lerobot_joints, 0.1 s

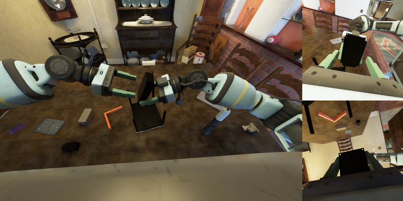R joints 83 41 -69 112 -70 39 141, 438 10 314, 0 93 -36, -100 0 0, 72. L joints 101 52 -81 115 133 -38 130, 438 47 369, 0 -93 -36, -100 0 0, 84. Torso joints 467. Base. Camera 151 -5 621, 64 -4 -77, -6 -100 0
{"right_j1.pos": 83.0, "right_j2.pos": 41.1, "right_j3.pos": -68.6, "right_j4.pos": 112.4, "right_j5.pos": -69.9, "right_j6.pos": 39.2, "right_j7.pos": 141.3, "right_grip.pos": 65, "left_j1.pos": 101.1, "left_j2.pos": 52.2, "left_j3.pos": -81.2, "left_j4.pos": 114.5, "left_j5.pos": 133.1, "left_j6.pos": -37.8, "left_j7.pos": 129.6, "left_grip.pos": 77, "t1.pos": 467.1, "forward.pos": 0.0, "left.pos": 0.0, "turn_left.pos": 0.0}

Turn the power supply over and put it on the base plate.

{"right_j1.pos": 83.0, "right_j2.pos": 41.2, "right_j3.pos": -68.5, "right_j4.pos": 112.5, "right_j5.pos": -69.8, "right_j6.pos": 39.2, "right_j7.pos": 141.3, "right_grip.pos": 56, "left_j1.pos": 100.9, "left_j2.pos": 49.7, "left_j3.pos": -82.5, "left_j4.pos": 114.6, "left_j5.pos": 130.8, "left_j6.pos": -34.9, "left_j7.pos": 131.1, "left_grip.pos": 76, "t1.pos": 467.3, "forward.pos": 0.0, "left.pos": 0.0, "turn_left.pos": 0.0}
